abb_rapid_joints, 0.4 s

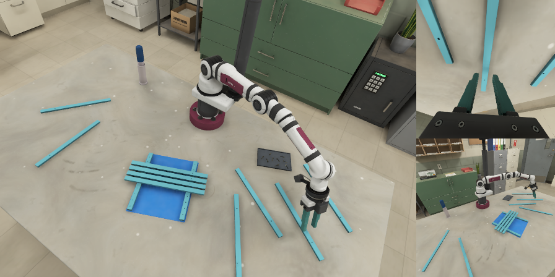R joints -67 76 32 -23 62 1, 270 596 48, 21 27 -94, -79 61 0, 33. Camera 809 435 902, -59 -30 -75, -54 84 9
MoveAbsJ [-67.5,76.1,31.7,-23.2,62.2,1.3], vmax, fine, tool0;
g_MoveTo 32.5;

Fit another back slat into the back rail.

MoveAbsJ [-67.5,77.2,35.8,-21.8,56.0,4.0], vmax, fine, tool0;
g_MoveTo 27.5;
